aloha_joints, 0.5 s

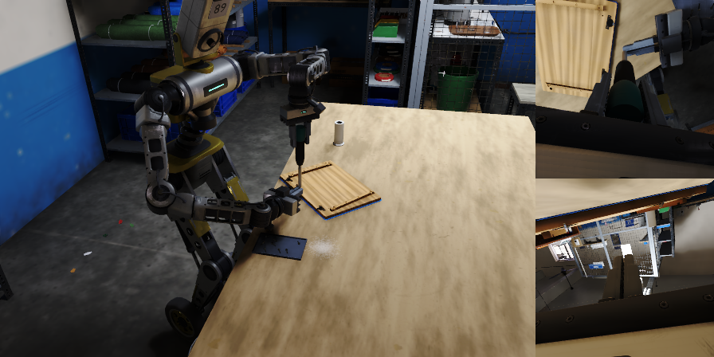R joints 38 35 -62 81 -39 50 -99, 442 -9 74, 0 99 -14, -100 0 0, 2. L joints 99 12 -84 85 98 -98 -136, 443 0 252, 0 0 -100, -48 -88 0, 36. Torso joints 373. Base. Camera 1139 -1091 888, -52 69 -51, 81 59 -4
[1.733, 0.215, -1.474, 1.475, 1.714, -1.716, -2.365, 0.33, 0.672, 0.616, -1.079, 1.408, -0.686, 0.876, -1.726, 0.02, 0.373, 0.000, 0.000, 0.000]

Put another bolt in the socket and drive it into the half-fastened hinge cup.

[1.730, 0.220, -1.475, 1.479, 1.720, -1.713, -2.022, 0.23, 0.672, 0.616, -1.079, 1.409, -0.685, 0.876, -1.726, 0.00, 0.373, 0.000, 0.000, 0.000]
